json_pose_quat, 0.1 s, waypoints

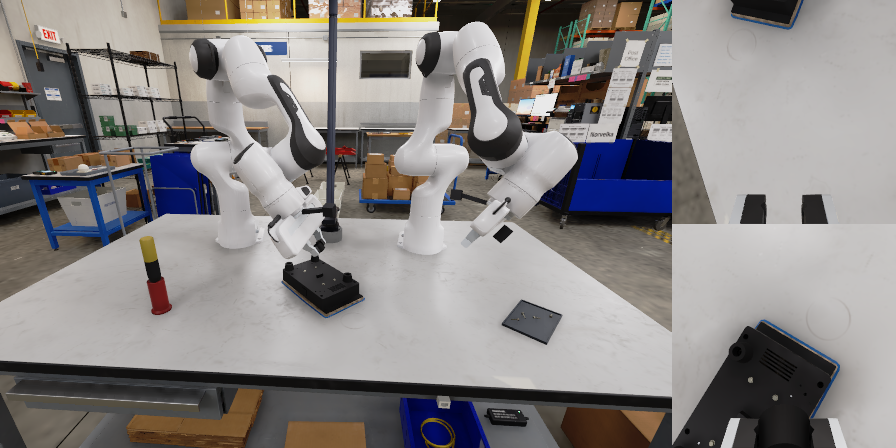R 468 6 174, -1 59 -81, 94 -26 -20, 26. L 485 363 204, 0 -59 -81, -86 41 -30, 19. Camera 1169 94 487, -94 -6 -34, -6 100 1
{"right": {"position": [0.468, 0.006, 0.174], "rotation": [0.253, -0.775, -0.551, -0.176], "gripper": 0.026}, "left": {"position": [0.485, 0.363, 0.204], "rotation": [0.155, 0.470, -0.827, 0.269], "gripper": 0.019}}

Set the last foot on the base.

{"right": {"position": [0.468, 0.008, 0.147], "rotation": [0.164, -0.690, -0.687, -0.160], "gripper": 0.001}, "left": {"position": [0.487, 0.413, 0.183], "rotation": [0.106, 0.443, -0.867, 0.202], "gripper": 0.016}}
